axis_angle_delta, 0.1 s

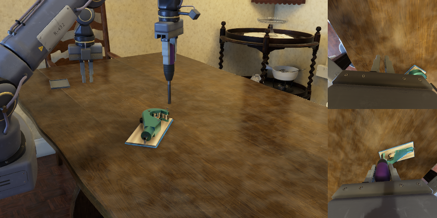R 625 -56 218, 1 -2 -100, -86 -51 0, 35. L 432 171 124, 0 -1 -100, 94 -34 0, 13. Base. Camera -16 -1023 511, 50 78 -37, 84 -54 1

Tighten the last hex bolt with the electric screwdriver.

right position: 0.0 0.0 -0.5; rotation: -0.11 0.42 -0.90 0.7; gripper: 0.1
left position: 0.0 0.0 0.0
base: 0.0 0.0 0.0
